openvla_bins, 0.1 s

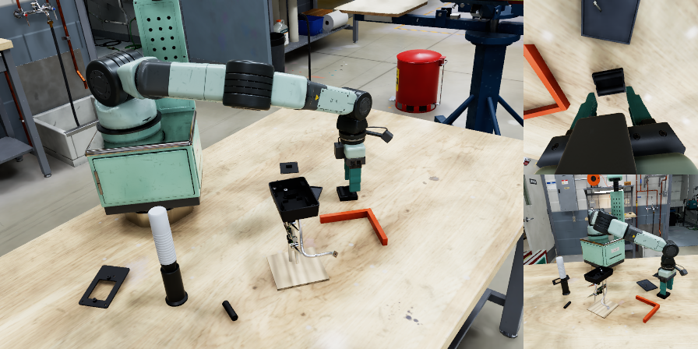R 245 17 1326, 9 87 49, -4 -49 87, 54. Camera 727, -9 -87 -49

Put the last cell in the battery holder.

126 123 119 129 132 132 156
